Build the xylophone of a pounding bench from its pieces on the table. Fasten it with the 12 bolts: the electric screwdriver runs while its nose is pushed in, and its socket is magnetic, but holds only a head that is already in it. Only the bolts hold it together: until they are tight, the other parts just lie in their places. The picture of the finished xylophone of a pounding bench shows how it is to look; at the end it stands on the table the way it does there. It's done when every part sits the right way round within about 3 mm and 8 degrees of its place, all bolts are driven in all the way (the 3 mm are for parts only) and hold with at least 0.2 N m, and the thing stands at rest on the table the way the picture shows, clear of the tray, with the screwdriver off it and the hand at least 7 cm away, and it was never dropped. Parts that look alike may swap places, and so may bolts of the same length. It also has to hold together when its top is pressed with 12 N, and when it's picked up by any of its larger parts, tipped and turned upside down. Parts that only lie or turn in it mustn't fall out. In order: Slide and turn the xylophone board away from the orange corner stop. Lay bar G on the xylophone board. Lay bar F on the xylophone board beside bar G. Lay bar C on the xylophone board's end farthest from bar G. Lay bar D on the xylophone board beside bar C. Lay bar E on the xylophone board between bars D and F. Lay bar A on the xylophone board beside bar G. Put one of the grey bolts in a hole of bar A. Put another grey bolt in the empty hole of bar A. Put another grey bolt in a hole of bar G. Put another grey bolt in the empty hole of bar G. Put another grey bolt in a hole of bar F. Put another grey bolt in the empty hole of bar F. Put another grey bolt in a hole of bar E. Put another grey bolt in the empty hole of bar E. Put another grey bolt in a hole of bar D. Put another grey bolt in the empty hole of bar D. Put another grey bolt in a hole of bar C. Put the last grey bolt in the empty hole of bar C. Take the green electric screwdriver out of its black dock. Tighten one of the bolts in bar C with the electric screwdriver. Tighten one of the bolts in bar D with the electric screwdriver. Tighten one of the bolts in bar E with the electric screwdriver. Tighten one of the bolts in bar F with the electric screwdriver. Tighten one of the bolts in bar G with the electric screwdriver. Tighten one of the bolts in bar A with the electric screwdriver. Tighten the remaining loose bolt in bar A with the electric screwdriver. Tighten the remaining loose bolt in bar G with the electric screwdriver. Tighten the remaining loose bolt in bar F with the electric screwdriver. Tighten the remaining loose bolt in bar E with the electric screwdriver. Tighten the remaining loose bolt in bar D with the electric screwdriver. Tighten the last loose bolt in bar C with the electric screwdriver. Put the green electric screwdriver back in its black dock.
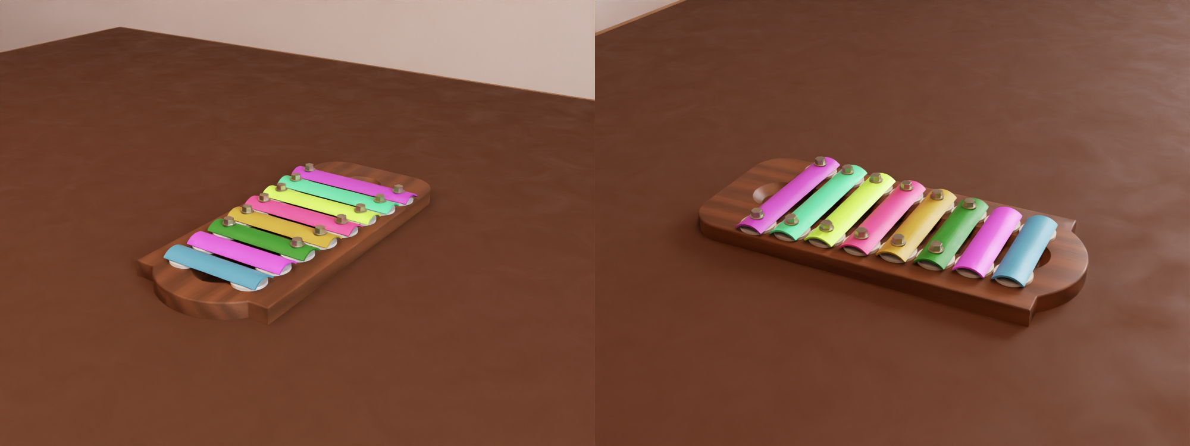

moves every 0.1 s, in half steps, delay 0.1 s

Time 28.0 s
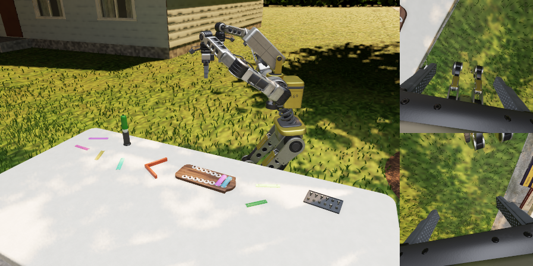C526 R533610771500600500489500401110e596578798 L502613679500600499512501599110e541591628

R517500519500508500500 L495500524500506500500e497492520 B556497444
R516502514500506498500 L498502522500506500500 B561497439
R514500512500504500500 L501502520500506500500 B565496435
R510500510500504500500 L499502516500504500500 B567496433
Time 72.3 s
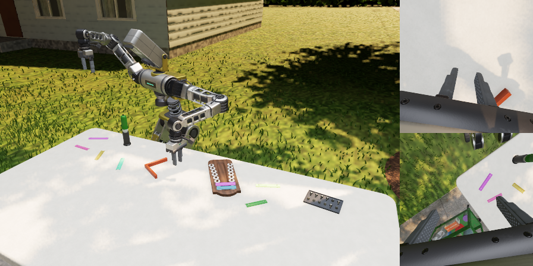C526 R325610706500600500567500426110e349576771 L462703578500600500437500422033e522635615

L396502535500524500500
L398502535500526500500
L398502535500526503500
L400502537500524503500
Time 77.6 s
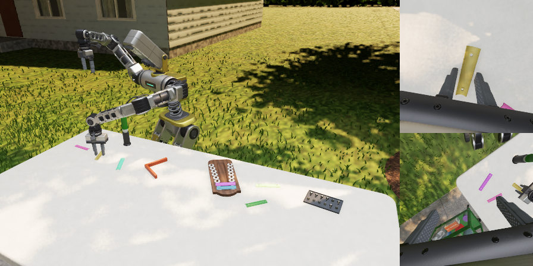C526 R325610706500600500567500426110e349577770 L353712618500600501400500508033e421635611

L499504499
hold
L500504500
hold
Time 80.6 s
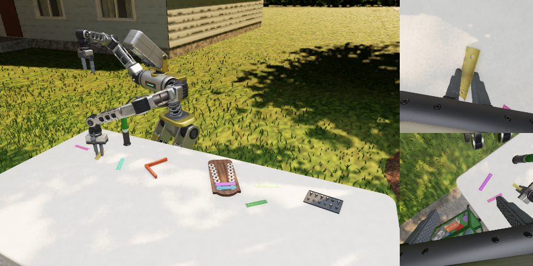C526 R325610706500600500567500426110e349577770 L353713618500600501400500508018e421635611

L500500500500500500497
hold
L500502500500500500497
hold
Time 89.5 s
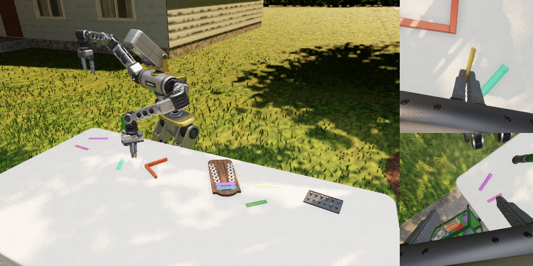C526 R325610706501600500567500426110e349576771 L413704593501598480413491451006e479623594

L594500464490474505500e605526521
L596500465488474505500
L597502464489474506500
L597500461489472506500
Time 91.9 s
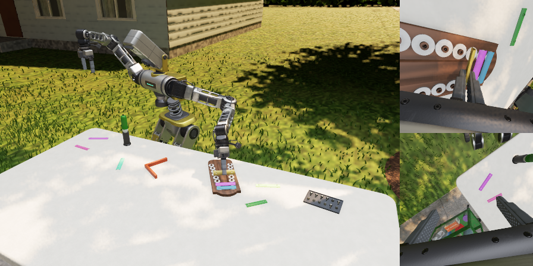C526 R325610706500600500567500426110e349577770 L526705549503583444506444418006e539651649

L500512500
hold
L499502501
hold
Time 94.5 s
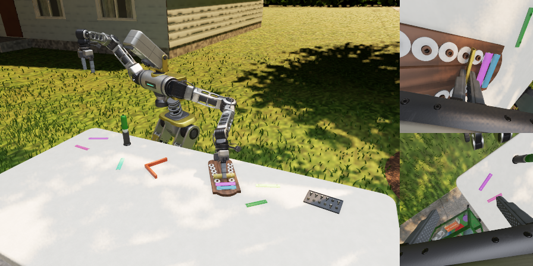C526 R325610706500600500567500426110e349577770 L526709548504582443505443418009e539651649

L500498497500500500497
L500496500
L499494504500500500507
L499496510
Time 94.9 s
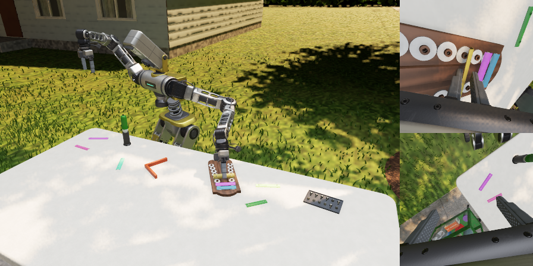C526 R325610706500600500567500426110e349577770 L526708548503582443505443418023e539651649

L499496510500500500507
L499494510
L499494510500500500506
L501496511
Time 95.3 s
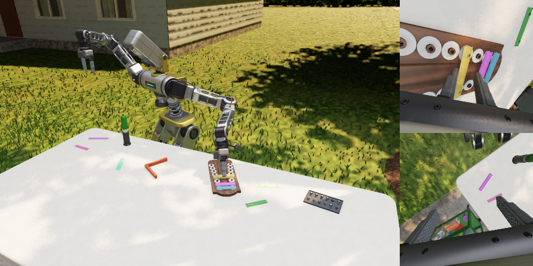C526 R325610706500600500567500426110e349577770 L526707550503582443505443418036e540651652

L501498511
Le499506507
hold
hold
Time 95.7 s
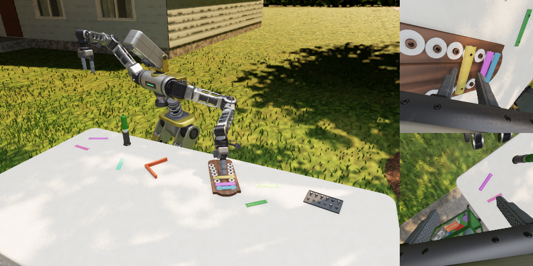C526 R325610706500600500567500426110e349577770 L526706552503582443505443418036e540651653

L500500500
hold
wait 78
R496500502497504500500
R489498509494508500500
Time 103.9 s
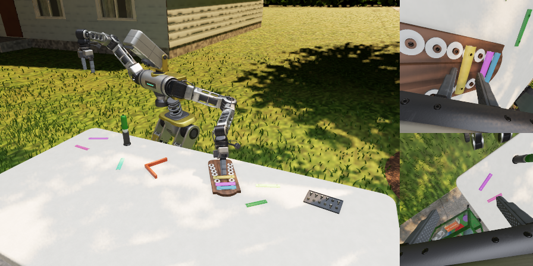C526 R325610706500600500566499425110e349577771 L526706552503582443505443418036e540651653

R481496515492514500500
R475496518487520502500
R469498523485526502500
R462496530480532501500e507518544
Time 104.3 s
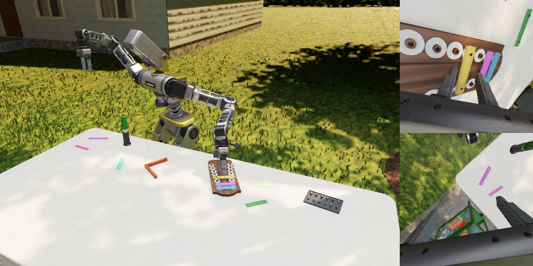C526 R320609710499600491555493417110e349580777 L526706552503582443505443418036e540651653

R455498535476536500500
R451500539472540499500
R446506543470544497500e505540558
R444512544467546495500
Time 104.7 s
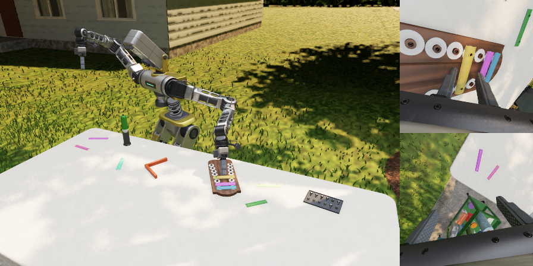C526 R309610718494596471527474407110e350587789 L526706552503582443505443418036e540652653

R443516543464548489500e502556555
R440524540461548487500
R439532532459548482500e494574548
R440540522458548478500
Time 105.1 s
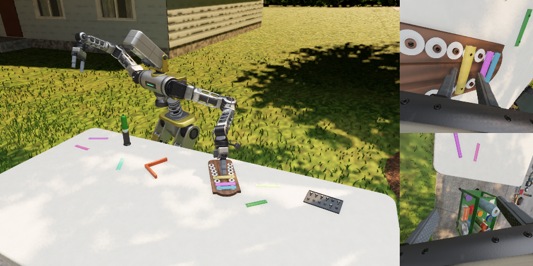C526 R296615727489584447489446416110e349602800 L526706552503582443505443418036e540652653

R444546509458546475500e486588530
R447550490456540471500
R452552470454536470500e476596503
R456552447456532466500e472596489
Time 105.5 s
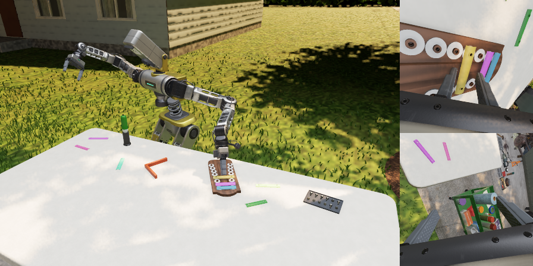C526 R284626725485565426453429448110e344622804 L526706552503582443505443418036e540652653

R468550425457526461500e464592471
R474564418466522451500e461586457 Le500498500
R483586420484520437500e457574443
R497604417497516425500
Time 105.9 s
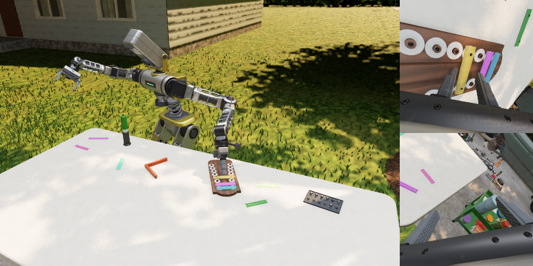C526 R278641709492551414421444475110e336641795 L526706552503582443505443418036e540652653

R512604414510510426500e459544426
R525598412519508431500
R535586405525508439500e466518415
R544578403530506446500
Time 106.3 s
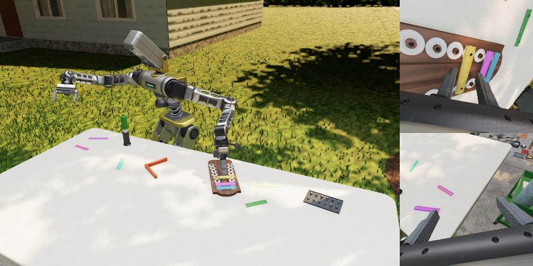C526 R283662689516559421403496478110e327649777 L526706552503582443505443418036e540652653

R550562408536506454500e473496411
R551552414542506462500e475482411
R547540424544508472500
R543532434546512479500e487470413
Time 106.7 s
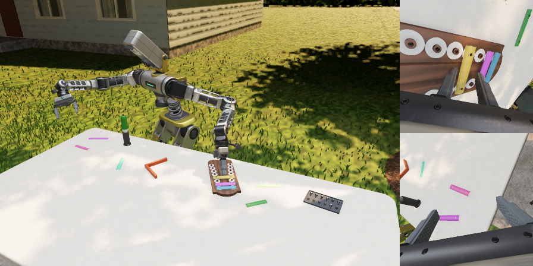C526 R294674669532573440406530487110e322647756 L526706552503582443505443418036e540652653

R537522444546514488500
R530512454547516496500e497454422
R522506463544518502500
R511496472540518509500e508450434
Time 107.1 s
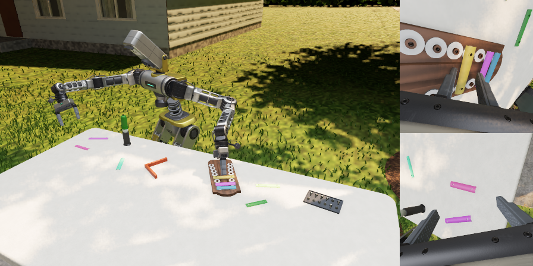C526 R301677659530589465407536510110e321638739 L526706552503582443505443418036e540652653

R505490480537520512500 Le500498500
R499484483532520515500e511452448
R497482489529520515500 Le500508500
R491474492524520519500e515454462
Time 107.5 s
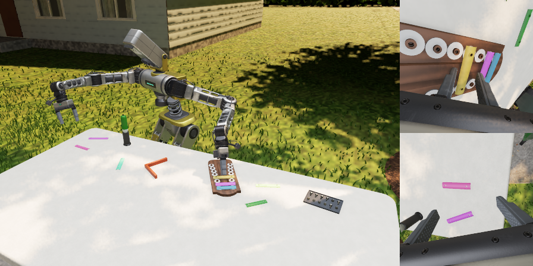C526 R301674655517598485408521532110e324628727 L526706552503582443505443418036e539651653

R491480495519518517500
R490474496515516516500
R492482500513514512500e514474478
R493484499509510511500
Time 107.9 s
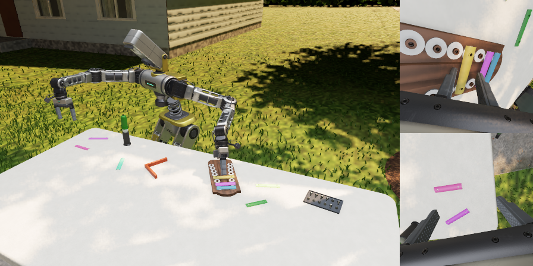C526 R299669654504600497411505545110e327621721 L526706552503582443505443418036e540652653

R496486499506508508500
R499492499
R500498500501502501500
hold
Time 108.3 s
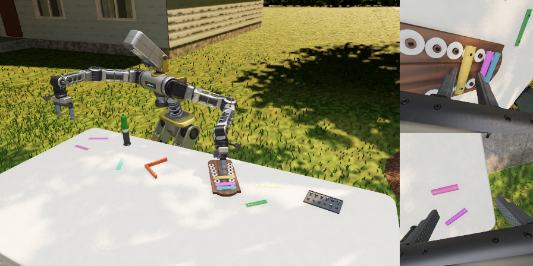C526 R299667654500600500413500549110e328619719 L526706552503582443505443418036e540652653

hold
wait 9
L500490500
L500478500
L496468502
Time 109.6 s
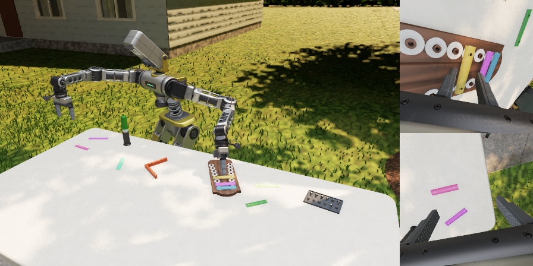C526 R299667654500600500413500549110e328619719 L526705552503582443505443418036e540651653

L492466503501498501500
L472478513503496503500
L446494521504494504500e499502499
L424502531507490507500
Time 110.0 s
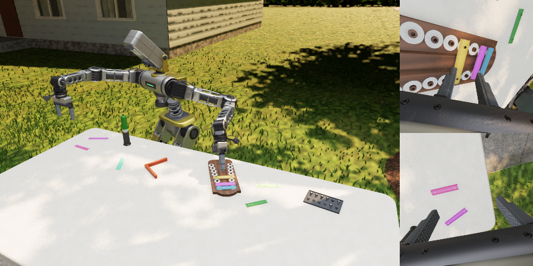C526 R299667654500600500413500549110e328619719 L519699555504583445508445417036e540650653

L408502533508488510504e495506485
L403504539509488508500
L403508542509488508500e492504474
L403508545509486508500
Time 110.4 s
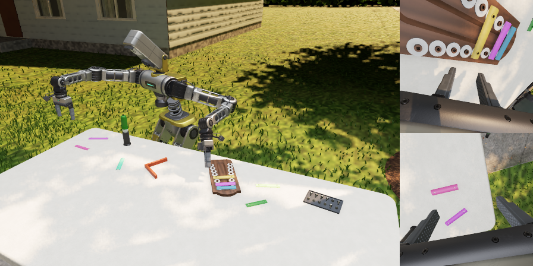C526 R299667654500600500413500549110e328619719 L501700562503586450518450415040e539650649

R500502500 L402504543509486508500e486502455
R499508499500498500500 L403502542509488508500
R499514499500498500460 L404500538509488508500
R500534500500500500460 L403498536509486508500
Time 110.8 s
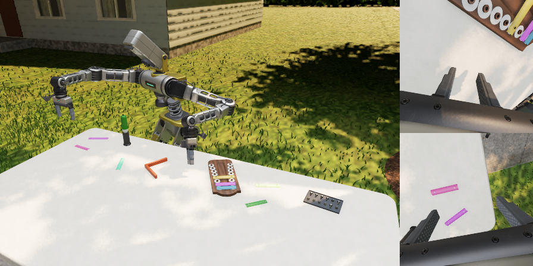C526 R298668654500600500412500548107e328620719 L480701572503589455529457415040e535649637

R501556501500500500460 L401498538510486507500e460456410
R501576501500500500470 L402498541510486507500e450438406
R501588499 L405502543510486507500
R503594500 L406504545509486508500
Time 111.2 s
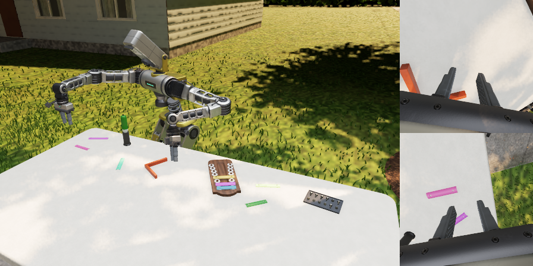C526 R299682654500600500412500548040e327626720 L458700580503592462540464416040e524637617

R503594503 L409504545509486508500e420462425
R500580503 L406504542510486507500e407472430
R497564500e503532497 L400504539510486507500
R497546500 L399502538510486507500
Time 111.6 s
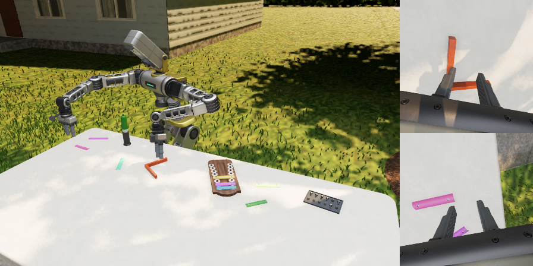C526 R299701655500600500413500548040e327636720 L437701590503595469551472418040e503630601

R499532501 L401498538509486505500e390478458
R499526501 L402502541509486505500
R499518499 L400510545509486505500
R500510500 L402508544509486505500
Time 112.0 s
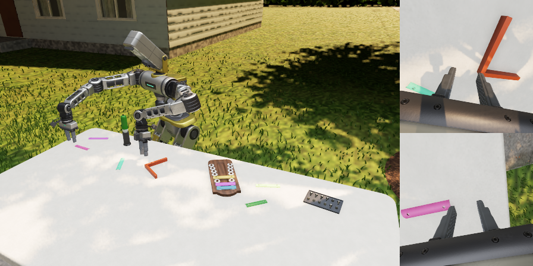C526 R299708655500600500413500549040e328638718 L415702599502597475560479423040e477627594

L403504542509486505500
L403502536509486505500
L403502534509488505500
L404502535510486504500
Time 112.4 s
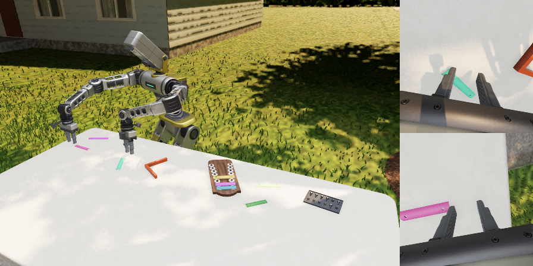C526 R299709655500600500413500548040e328638719 L393703607502598482569486429040e455628594

L406502539510486504500e409506523
Re500508503 L405504543507486504500
R500502500 L403508545507486504500
L402508546509486502500e415516544
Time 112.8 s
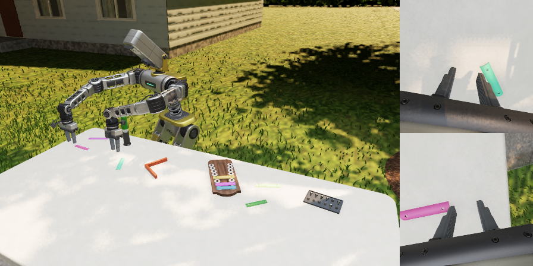C526 R299709655500600500413500548040e328639719 L372704617501599489577492436040e435631601

L402500543509486502500
L403500542509486502500
L406500536509486502500
L418500531507488504500
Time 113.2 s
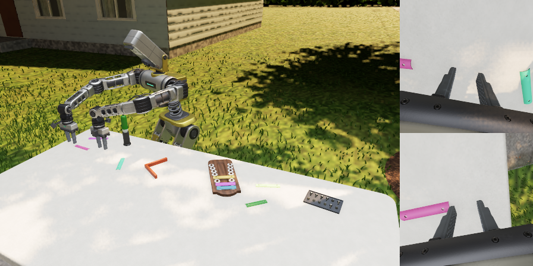C526 R299709655500600500413500548040e328639719 L351704626501600496583497445040e417635614

L433504526506490503500
L456514517503494503500
L479524508
L494524500
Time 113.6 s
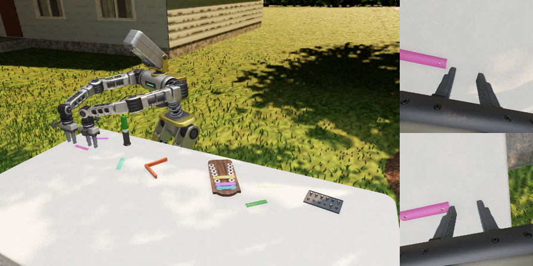C526 R299709655500600500413500548040e328639719 L338706632500600501587500450040e409639624

L499516499500500500500
L500508500
hold
hold
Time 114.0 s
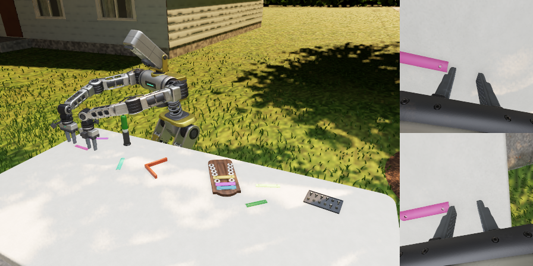C526 R299709655500600500413500548040e328639719 L338709632500600501587500450040e408640625

hold
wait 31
R499504499 L500504500
R496512499 L499512501
R497516497 L497516503
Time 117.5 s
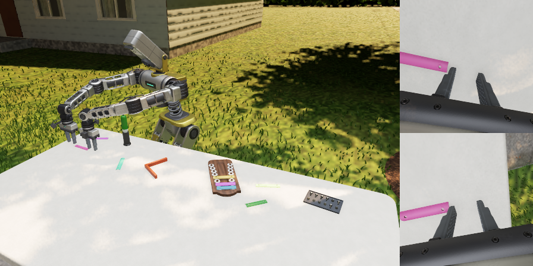C526 R298710655500600500413500548040e328640718 L338710632500600500587500450040e408641625

R500514497 L497512503
R501508496 L496508502
R501504496 L495504503
R504502496 L493500505
